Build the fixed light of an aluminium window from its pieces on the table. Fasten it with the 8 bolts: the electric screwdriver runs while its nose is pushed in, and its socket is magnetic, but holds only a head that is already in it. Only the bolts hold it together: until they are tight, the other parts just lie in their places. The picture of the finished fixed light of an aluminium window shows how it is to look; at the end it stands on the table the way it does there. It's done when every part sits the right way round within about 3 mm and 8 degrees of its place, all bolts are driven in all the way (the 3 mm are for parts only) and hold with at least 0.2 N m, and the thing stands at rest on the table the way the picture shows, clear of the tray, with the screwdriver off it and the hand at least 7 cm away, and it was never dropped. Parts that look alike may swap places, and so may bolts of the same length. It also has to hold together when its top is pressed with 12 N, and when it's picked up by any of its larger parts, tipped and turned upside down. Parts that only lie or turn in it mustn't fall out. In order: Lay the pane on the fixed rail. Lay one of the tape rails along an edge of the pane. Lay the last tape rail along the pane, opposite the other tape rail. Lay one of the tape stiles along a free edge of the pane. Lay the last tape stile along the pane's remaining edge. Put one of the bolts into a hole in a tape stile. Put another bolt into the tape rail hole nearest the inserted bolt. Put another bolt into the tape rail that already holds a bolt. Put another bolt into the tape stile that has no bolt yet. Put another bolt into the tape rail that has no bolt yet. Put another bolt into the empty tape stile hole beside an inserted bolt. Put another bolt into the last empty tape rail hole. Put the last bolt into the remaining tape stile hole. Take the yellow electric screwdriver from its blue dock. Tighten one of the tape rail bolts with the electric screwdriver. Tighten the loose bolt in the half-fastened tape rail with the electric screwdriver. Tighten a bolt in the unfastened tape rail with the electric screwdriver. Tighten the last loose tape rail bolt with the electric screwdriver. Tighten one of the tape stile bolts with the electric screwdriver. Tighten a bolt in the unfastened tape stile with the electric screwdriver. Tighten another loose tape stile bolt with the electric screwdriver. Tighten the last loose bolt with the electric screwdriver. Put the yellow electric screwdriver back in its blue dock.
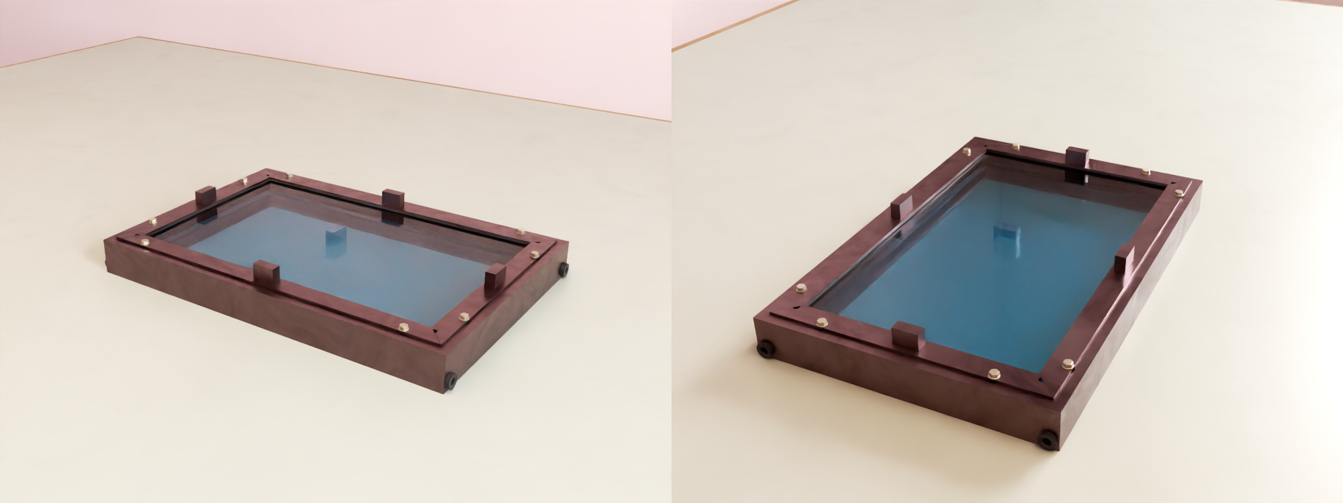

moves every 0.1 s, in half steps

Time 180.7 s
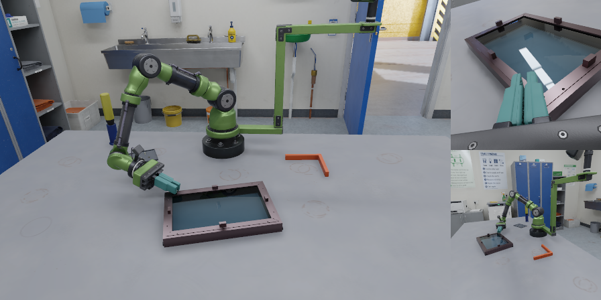C527 R460632455587527459458500409006e436550506

R500502500
hold
hold
hold
hold
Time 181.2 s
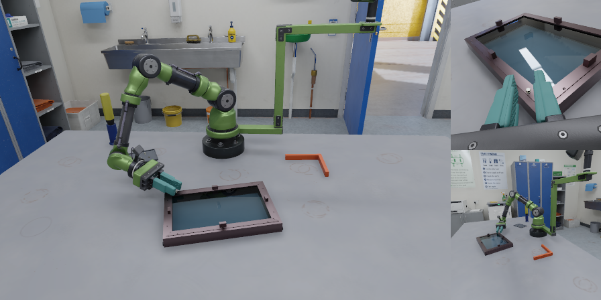C527 R460633455587527459458500409023e436550506

hold
hold
hold
hold
hold
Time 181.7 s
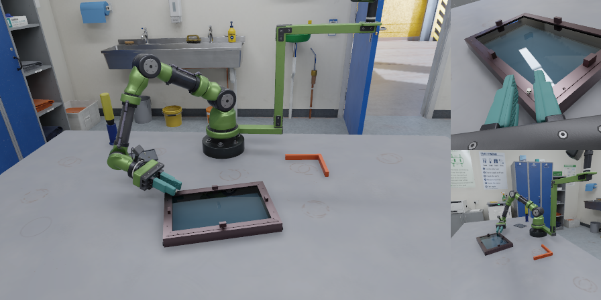C527 R460633455587527459458500409023e436550506

hold
hold
hold
hold
hold
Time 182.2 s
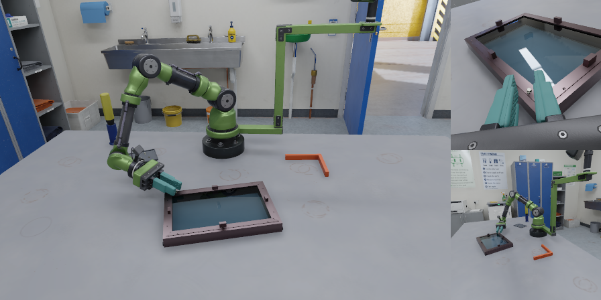C527 R460633455587527459458500409023e436550506

hold
hold
hold
hold
hold
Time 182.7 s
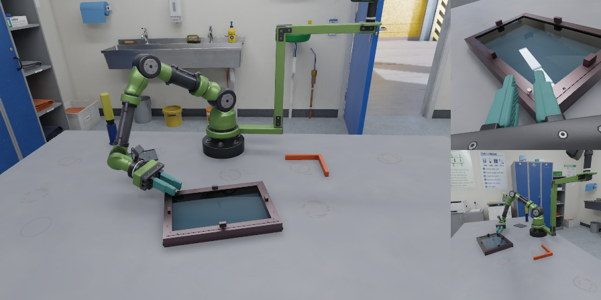C527 R460633455587527459458500409023e436550506

hold
hold
hold
hold
hold
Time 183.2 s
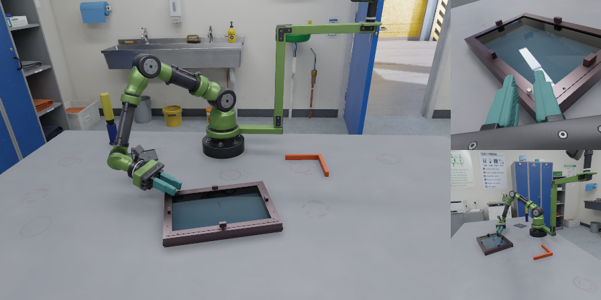C527 R460633455587527459458500409023e436550506

hold
hold
hold
hold
hold
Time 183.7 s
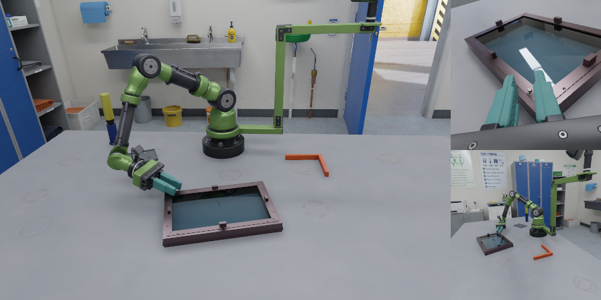C527 R460633455587527459458500409023e436550506

hold
hold
hold
hold
hold
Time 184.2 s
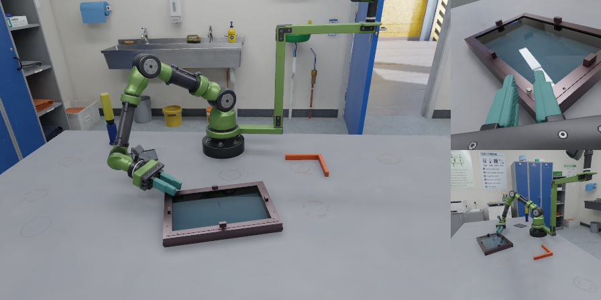C527 R460633455587527459458500409023e436550506

hold
hold
hold
hold
hold
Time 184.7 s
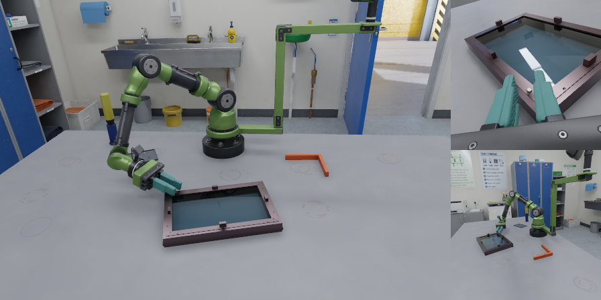C527 R460633455587527459458500409023e436550506

hold
hold
hold
hold
hold
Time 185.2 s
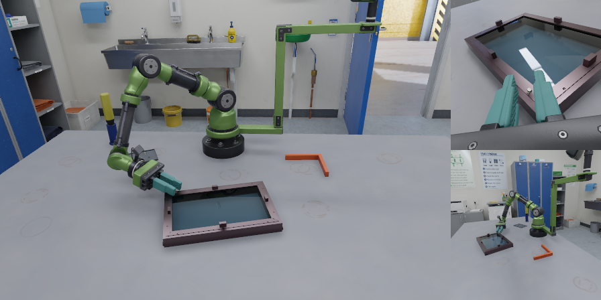C527 R460633455587527459458500409023e436550506

hold
hold
hold
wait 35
R500496500
R500486500
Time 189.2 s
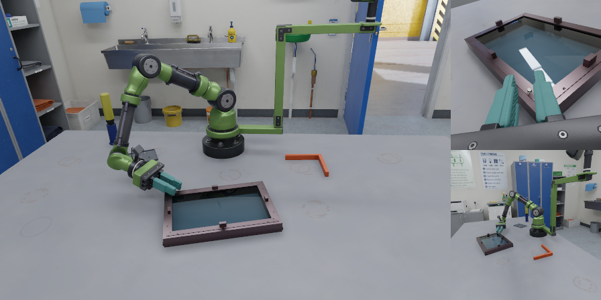C527 R460632455587527459458500409023e436549506

R494484501500500504500
R483490506499498508500
R464498520500496518500
R440504537499496530500
R423506549499492540490
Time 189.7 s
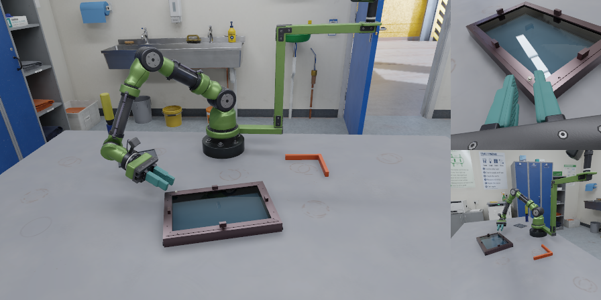C527 R452630459583539461460494408023e439544510

R416508556499490544500
R414508560501488546500
R417506564501486546500e527470505
R421506569503484546500
R424508575505484546500
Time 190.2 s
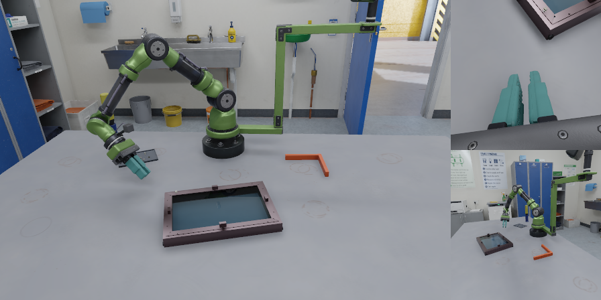C527 R429632477563572471477481404013e444536514

R427508581505482546500
R431504582507480545500
R437500584509480545500
R446500587511480543500
R450500590513480541500
